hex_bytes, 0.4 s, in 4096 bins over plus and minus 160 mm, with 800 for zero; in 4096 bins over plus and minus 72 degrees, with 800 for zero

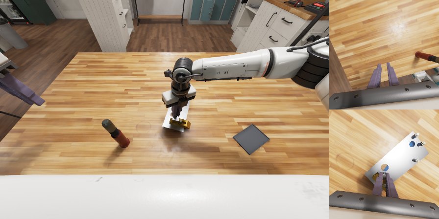R 57 470 299, 0 100 1, 92 0 40, 11. L -442 288 238, 0 100 0, 99 0 -14, 20. Base. Head 0 55. Camera 520, 0 82 57, 100 0 0

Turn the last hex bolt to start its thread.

8028028018077F8A59F28800800800800800800D76800800800800800
